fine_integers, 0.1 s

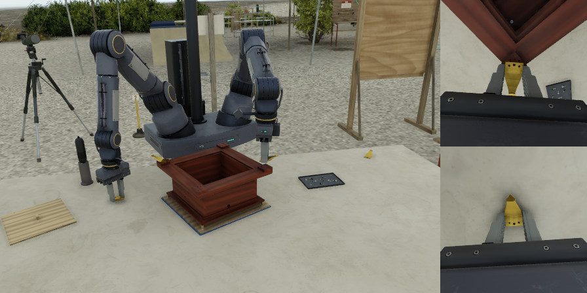R 255 -460 12, 0 0 -100, 37 -93 0, 28. L 571 -33 186, -1 -1 -100, -77 64 0, 28. Base. Camera 1470 -656 659, -83 42 -37, 47 88 -3
25456,-46007,1206,-30813,-5996,-1,2826,57053,-3339,18586,13289,-28341,50,2838,0,0,0

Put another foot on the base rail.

25460,-46041,1121,-30818,-5995,-1,0,57051,-3339,18356,13288,-28343,51,0,0,-1,-1
